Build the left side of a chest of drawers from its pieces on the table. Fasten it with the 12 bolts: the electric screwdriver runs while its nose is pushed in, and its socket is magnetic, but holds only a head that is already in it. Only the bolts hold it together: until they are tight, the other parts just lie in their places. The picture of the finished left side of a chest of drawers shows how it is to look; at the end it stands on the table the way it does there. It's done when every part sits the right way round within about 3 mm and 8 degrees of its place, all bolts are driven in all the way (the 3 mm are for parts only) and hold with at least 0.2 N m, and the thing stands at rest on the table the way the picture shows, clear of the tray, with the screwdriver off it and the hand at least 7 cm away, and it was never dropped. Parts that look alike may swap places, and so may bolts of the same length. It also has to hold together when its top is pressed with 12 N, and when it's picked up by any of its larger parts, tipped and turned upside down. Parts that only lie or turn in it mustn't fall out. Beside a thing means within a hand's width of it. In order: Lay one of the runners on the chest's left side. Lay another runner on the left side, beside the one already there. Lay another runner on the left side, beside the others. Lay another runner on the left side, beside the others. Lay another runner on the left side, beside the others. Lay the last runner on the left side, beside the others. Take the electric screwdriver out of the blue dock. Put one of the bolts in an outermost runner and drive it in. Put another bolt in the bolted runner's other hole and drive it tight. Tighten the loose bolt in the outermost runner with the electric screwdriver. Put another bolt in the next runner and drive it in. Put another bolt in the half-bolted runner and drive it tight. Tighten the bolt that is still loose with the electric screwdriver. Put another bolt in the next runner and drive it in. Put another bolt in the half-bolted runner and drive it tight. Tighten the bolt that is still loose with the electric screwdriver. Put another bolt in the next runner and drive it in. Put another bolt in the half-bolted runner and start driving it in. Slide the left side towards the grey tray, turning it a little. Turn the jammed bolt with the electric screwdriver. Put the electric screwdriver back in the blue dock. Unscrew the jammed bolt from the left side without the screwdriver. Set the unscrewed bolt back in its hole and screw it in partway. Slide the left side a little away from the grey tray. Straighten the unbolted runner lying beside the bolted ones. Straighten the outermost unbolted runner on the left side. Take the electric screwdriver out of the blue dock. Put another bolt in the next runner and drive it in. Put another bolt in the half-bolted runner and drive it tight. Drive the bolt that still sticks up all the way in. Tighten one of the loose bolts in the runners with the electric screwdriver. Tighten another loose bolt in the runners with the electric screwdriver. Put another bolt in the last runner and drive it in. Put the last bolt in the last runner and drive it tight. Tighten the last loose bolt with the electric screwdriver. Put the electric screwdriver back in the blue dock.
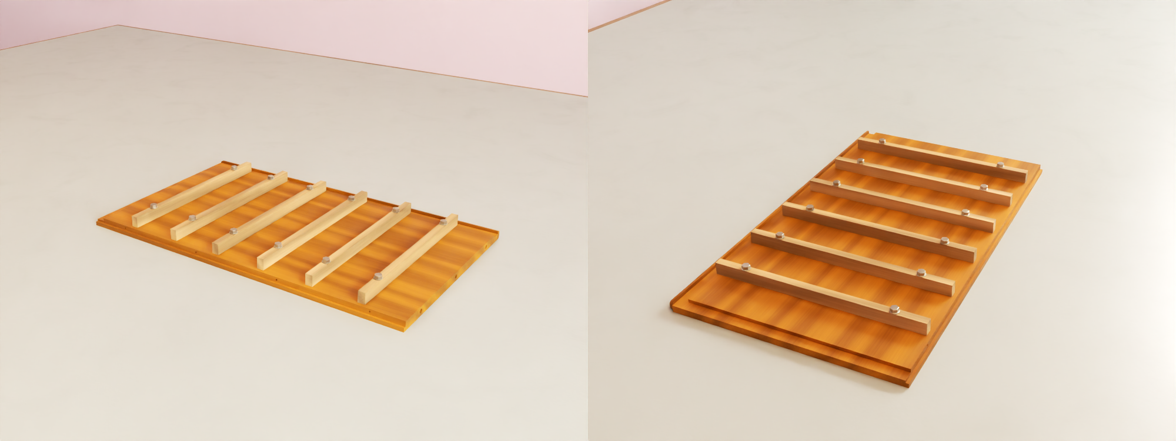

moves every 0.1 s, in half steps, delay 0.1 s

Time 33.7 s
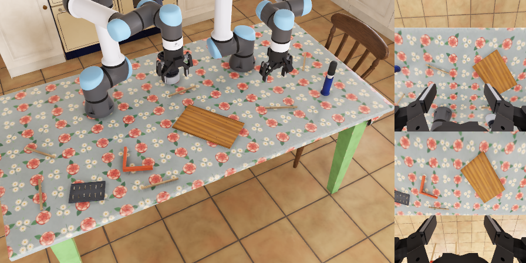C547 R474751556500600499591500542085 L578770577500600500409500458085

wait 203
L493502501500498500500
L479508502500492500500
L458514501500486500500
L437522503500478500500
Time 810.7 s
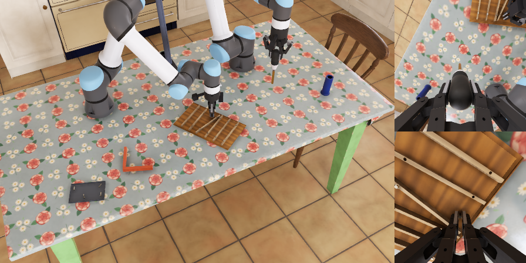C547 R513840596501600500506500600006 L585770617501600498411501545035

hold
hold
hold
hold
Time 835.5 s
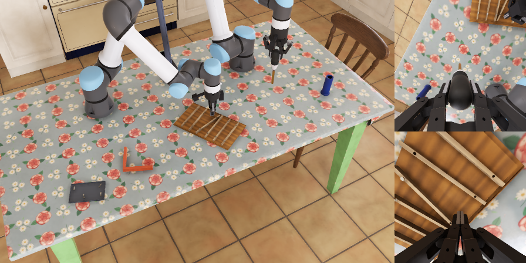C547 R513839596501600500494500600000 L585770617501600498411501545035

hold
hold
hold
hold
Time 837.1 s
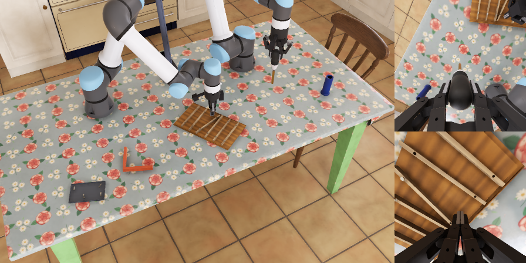C547 R513839596501600500494500600000 L585770617501600498411501545035

hold
hold
hold
hold
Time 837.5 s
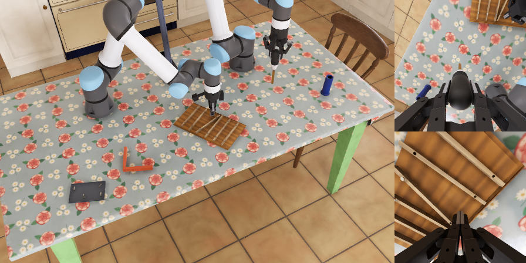C547 R513839596501600500494500600000 L585770617501600498411501545035

hold
hold
hold
hold
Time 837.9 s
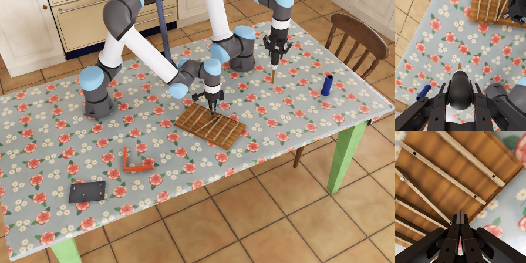C547 R513839596501600500494500600000 L585770617501600498411501545035

hold
hold
hold
R500500500500500500514
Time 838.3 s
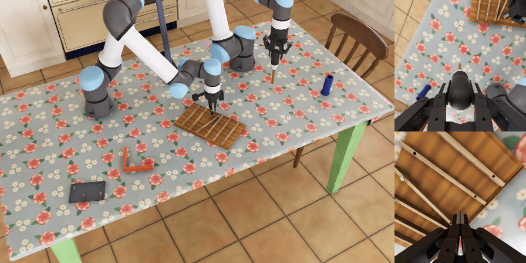C547 R513839596501600500494500600000 L585770617501600498411501545035

R500500500500500500512
hold
hold
hold
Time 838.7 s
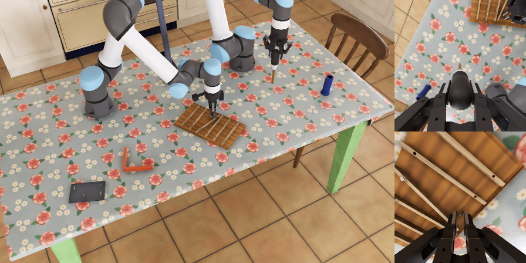C547 R513839596501600500494500600012 L585770617501600498411501545035

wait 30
R500500500500502500500
R500502500500508500500
R499504502500518500500
R499504502500518500500
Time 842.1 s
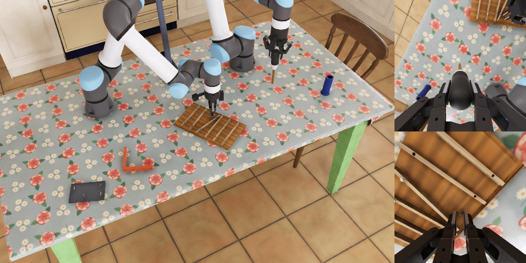C547 R513839596501600500497500600012 L585770617501600498411501545035

R500502500500510500500
hold
hold
hold
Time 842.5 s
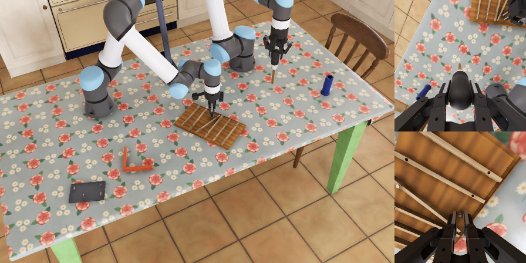C547 R513839596501600500506500600012 L585770617501600498411501545035

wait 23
R500500500500500500497
hold
hold
hold
R500500500500500500492
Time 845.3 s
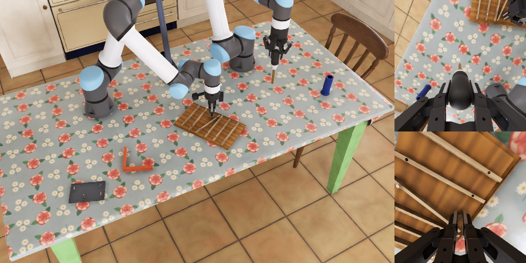C547 R513839596501600500506500600008 L585770617501600498411501545035

hold
hold
hold
hold
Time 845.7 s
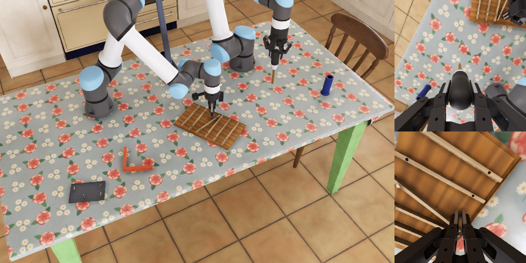C547 R513839596501600500506500600004 L585770617501600498411501545035

hold
hold
hold
hold
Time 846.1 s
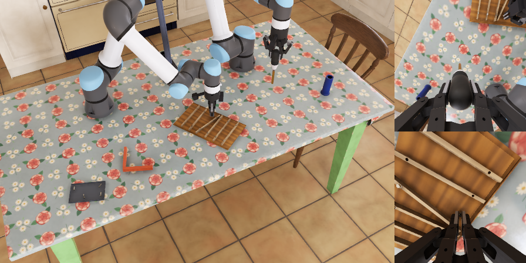C547 R513839596501600500506500600004 L585770617501600498411501545035

hold
hold
hold
hold
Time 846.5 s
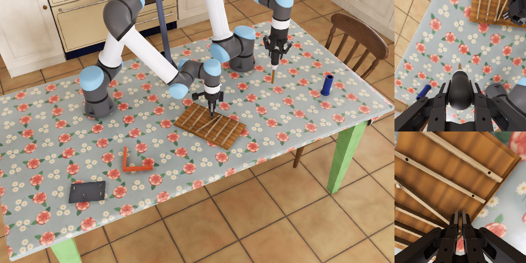C547 R513839596501600500506500600004 L585770617501600498411501545035

hold
hold
R500500500500494500500
R500500500500488500500
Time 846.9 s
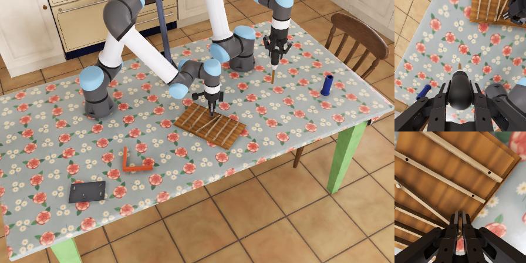C547 R513839596501600500506500600004 L585770617501600498411501545035

R500500500500486500500
R500500500500484500500
R500500500500482500500
R500500500500482500500
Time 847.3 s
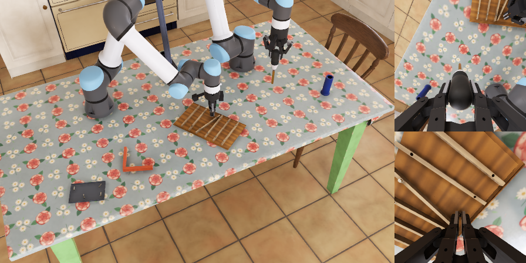C547 R513839596501600500495500600004 L585770617501600498411501545035

R500500500499482502500
R500500500499482502500
R500500500500488500500
hold
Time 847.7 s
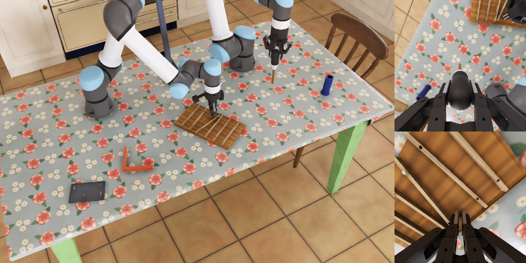C547 R513839596501600500482500598004 L585770617501600498411501545035

hold
hold
hold
hold
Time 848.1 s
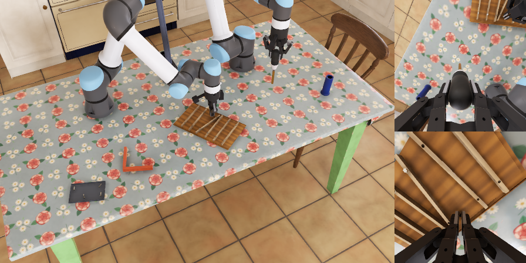C547 R513839596501600500480500598004 L585770617501600498411501546035

hold
hold
hold
hold
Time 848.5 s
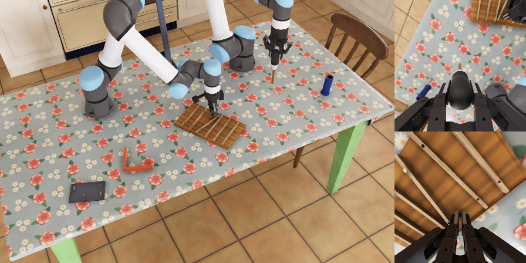C547 R513839596501600500480500598004 L585770617501600498411501546035

hold
hold
hold
hold
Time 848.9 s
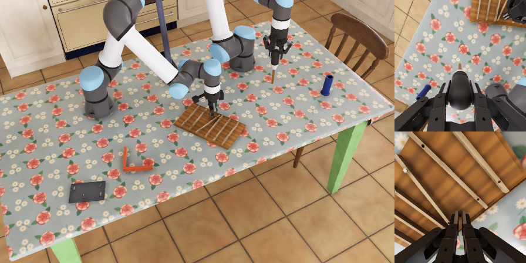C547 R513839596501600500480500598004 L585770617501600498411501545035

hold
hold
hold
hold
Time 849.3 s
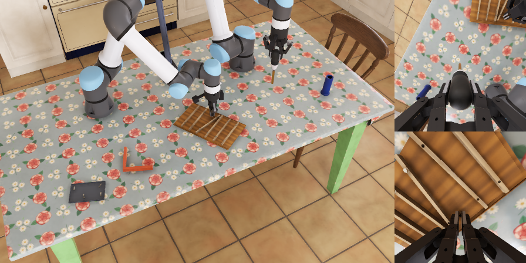C547 R513839596501600500480500598004 L585770617501600498411501545035

hold
hold
hold
hold
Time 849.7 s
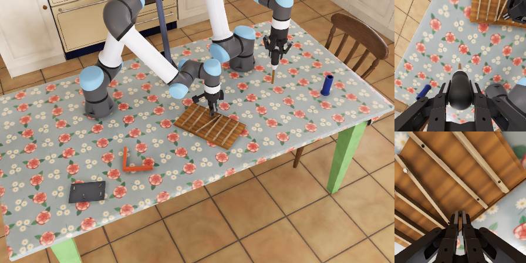C547 R513839596501600500480500598004 L585770617501600498411501546035

hold
hold
hold
hold
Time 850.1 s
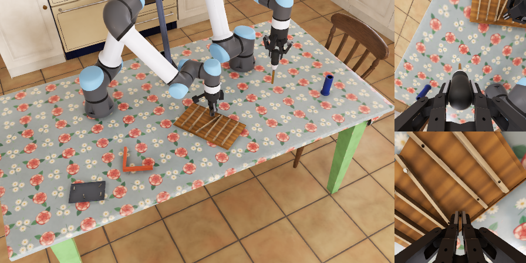C547 R513839596501600500480500598004 L585770617501600498411501545035

hold
hold
hold
hold
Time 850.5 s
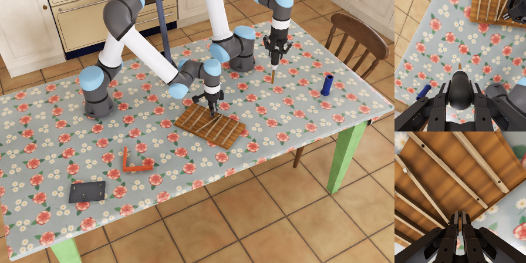C547 R513839596501600500480500598004 L585770617501600498411501545035

hold
hold
hold
hold
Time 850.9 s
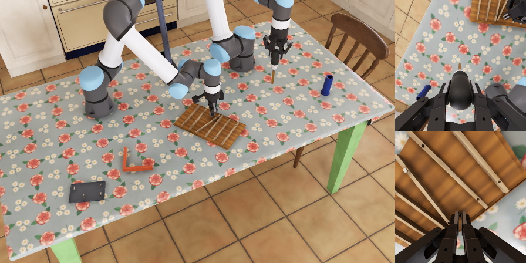C547 R513839596501600500480500598004 L585770617501600498411501545035

hold
hold
hold
hold
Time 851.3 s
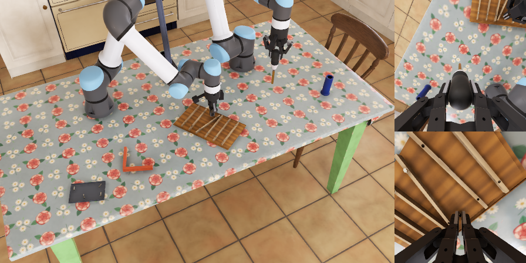C547 R513839596501600500480500598004 L585770617501600498411501545035

hold
hold
hold
hold
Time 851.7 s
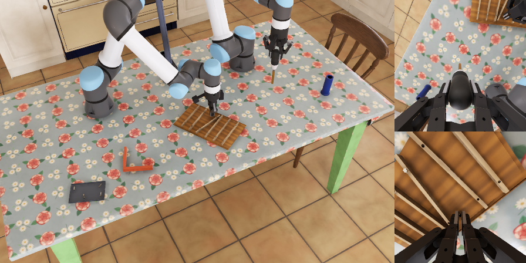C547 R513839596501600500480500598004 L585770617501600498411501546035

hold
hold
hold
hold
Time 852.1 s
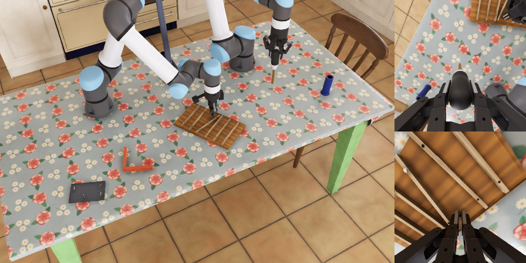C547 R513839596501600500480500598004 L585770617501600498411501545035

hold
hold
R500500500500498500500
R501500498500490500500
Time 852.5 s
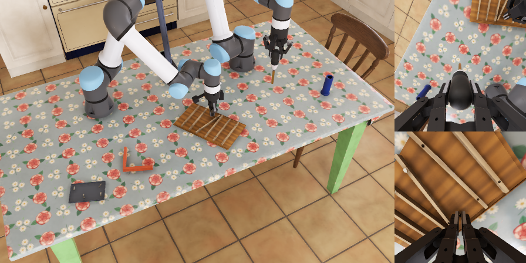C547 R513839596501600500480500598004 L585770617501600498411501546035

R501500498500482500500
R501500498498478499500
R500500500498476499500
R500500500500476500500
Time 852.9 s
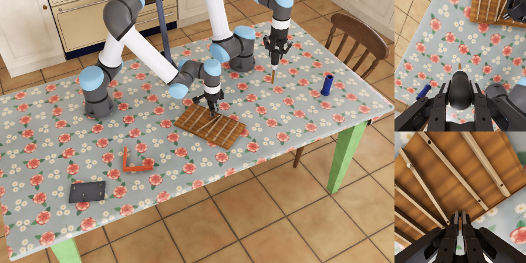C547 R513839596501600500469500595004 L585770617501600498411501545035

R500500500499476502500
R500500500499476502500
R500500500500476500500
R500500500500476500500
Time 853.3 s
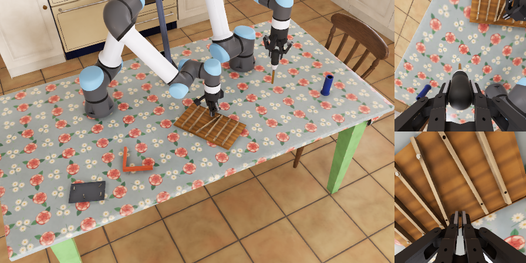C547 R513839596501600500453501588005 L585770617501600498411501545035

R500500500500476500500
R500500500500476500500
R500500500500478500500
hold
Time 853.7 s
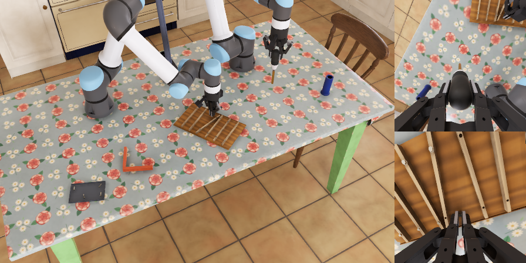C547 R513839596501600500438500578005 L585770617501600498411501545035

R500500500500496500500
hold
hold
hold
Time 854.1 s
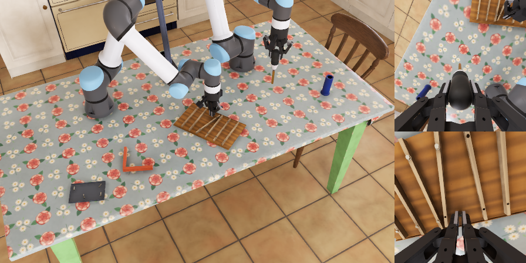C547 R513839596501600500434500575005 L585770617501600498411501545035

hold
hold
hold
hold
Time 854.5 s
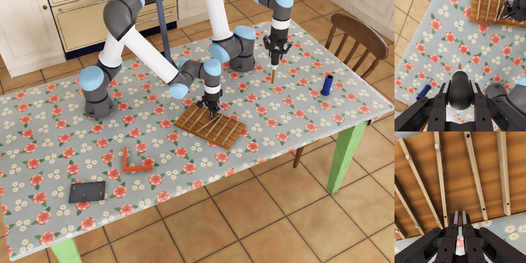C547 R513839596501600500433501575005 L585770617501600498411501545035

hold
hold
hold
hold
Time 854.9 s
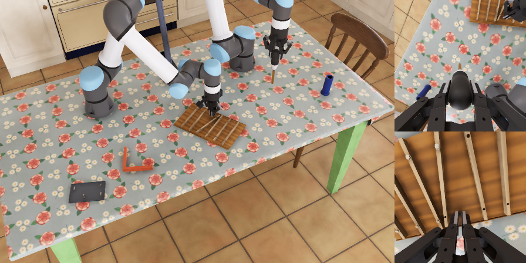C547 R513839596501600500433501575005 L585770617501600498411501545035

hold
hold
hold
hold
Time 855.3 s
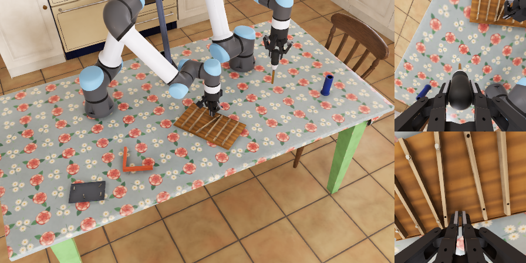C547 R513839596501600500433501575005 L585770617501600498411501545035

hold
hold
hold
hold
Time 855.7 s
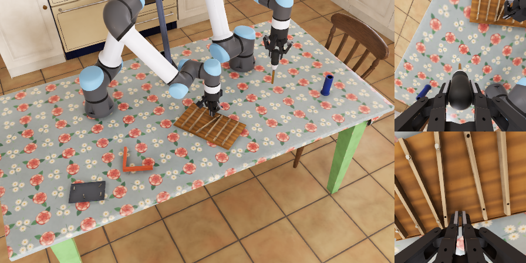C547 R513839596501600500433501575005 L585770617501600498411501545035

hold
hold
hold
hold
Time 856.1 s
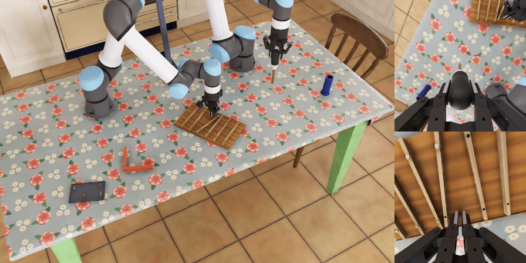C547 R513839596501600500433500575005 L585770617501600498411501545035

hold
hold
hold
hold
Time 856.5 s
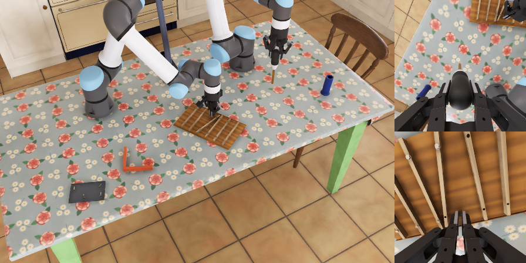C547 R513839596501600500433500575005 L585770617501600498411501545035

hold
hold
hold
hold
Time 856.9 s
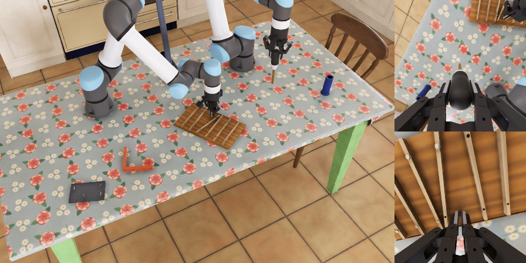C547 R513839596501600500433500575005 L585770617501600498411501545035

hold
hold
hold
hold
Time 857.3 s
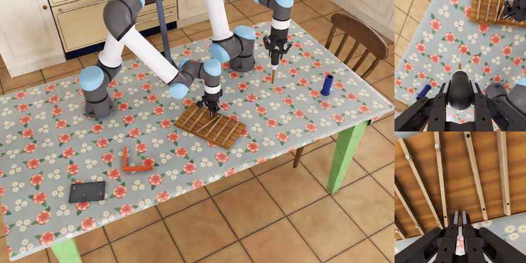C547 R513839596501600500433500575005 L585770617501600498411501545035

hold
hold
hold
hold
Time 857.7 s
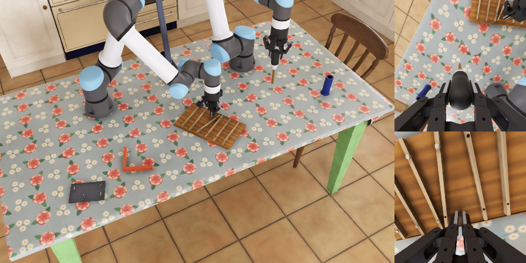C547 R513839596501600500433500575005 L585770617501600498411501545035

hold
hold
hold
hold
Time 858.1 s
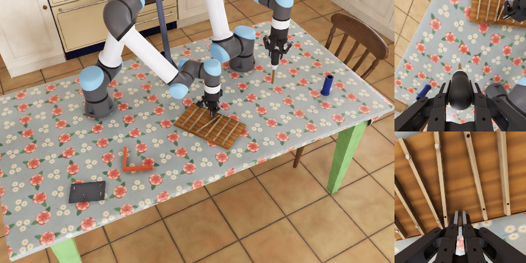C547 R513839596501600500433500575005 L585770617501600498411501545035

hold
hold
hold
hold
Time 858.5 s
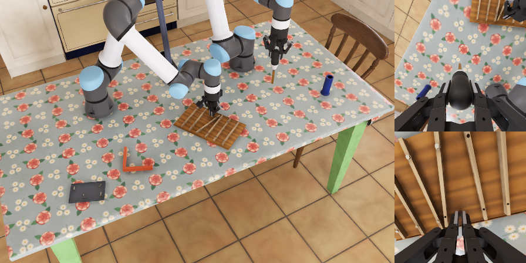C547 R513839596501600500433500575005 L585770617501600498411501545035

hold
hold
R501500498498500499514
R501500498498500499508
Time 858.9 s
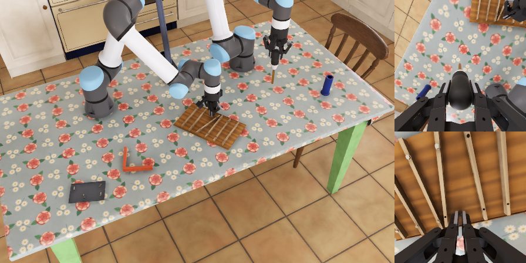C547 R513839596501600500433500575005 L585770617501600498411501545035

hold
hold
hold
R499496502
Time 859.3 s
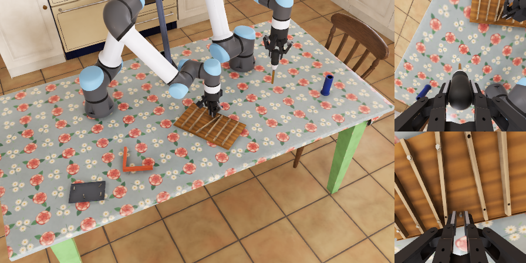C547 R513839596501600500433501575014 L585770617501600498411501545035

R499488502
R500476500499502502500 L490500498
R501462498499504502500 L476502494
R504456491495520507500 L457504490
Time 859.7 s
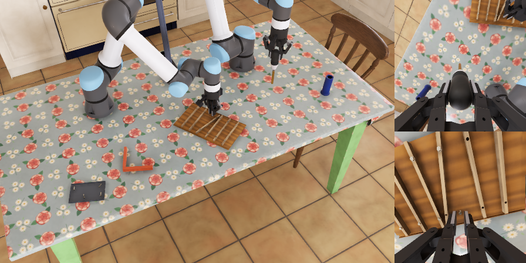C547 R513837596501600499434501575014 L585770617500600498411501545035

R507460479491540516500 L437506485499502502500
R510474472488554523500 L423508481
R513486466489560526500 L419508480499504502500
R513494464492562529500 L417508479
